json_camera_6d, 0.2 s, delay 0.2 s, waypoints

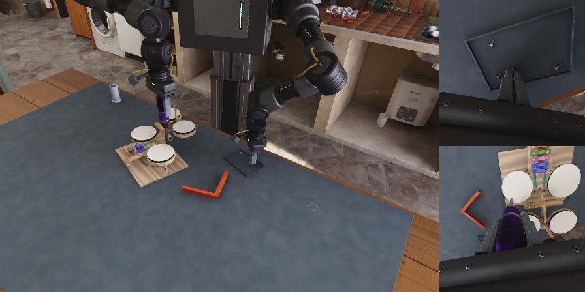R -190 -123 1048, -1 78 62, -66 -47 59, 35. L 134 59 1228, -1 78 62, -16 -61 77, 2. Camera 823, 0 -78 -62
{"right": {"position": [-0.190, -0.123, 1.048], "rotation": [-0.751, 0.407, -0.519, -0.660, -0.471, 0.586], "gripper": 0.035}, "left": {"position": [0.134, 0.059, 1.228], "rotation": [-0.986, 0.097, -0.132, -0.164, -0.613, 0.773], "gripper": 0.002}}

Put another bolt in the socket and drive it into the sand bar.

{"right": {"position": [-0.190, -0.124, 1.047], "rotation": [-0.751, 0.407, -0.520, -0.661, -0.470, 0.585], "gripper": 0.025}, "left": {"position": [0.103, 0.037, 1.204], "rotation": [-0.985, -0.035, -0.169, -0.104, -0.665, 0.740], "gripper": 0.004}}
